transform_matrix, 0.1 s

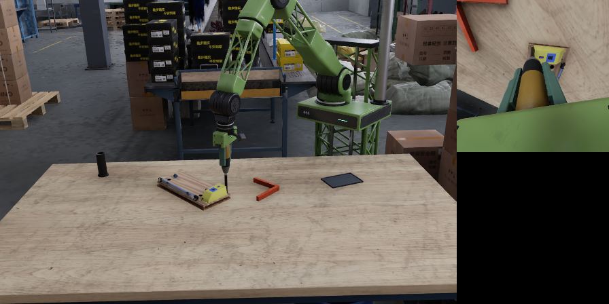R 873 46 153, 1 -4 -100, 95 30 0, 34. Base. Camera 2025 1218 845, -66 -66 -37, -70 72 -3
matrix: -0.299 0.954 0.009 0.873 0.954 0.299 -0.037 0.046 -0.038 -0.002 -0.999 0.153; gripper: 0.034
base: 0.000 0.000 0.000

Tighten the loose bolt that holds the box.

matrix: -0.297 0.955 0.011 0.874 0.954 0.298 -0.030 0.047 -0.032 0.002 -0.999 0.149; gripper: 0.024
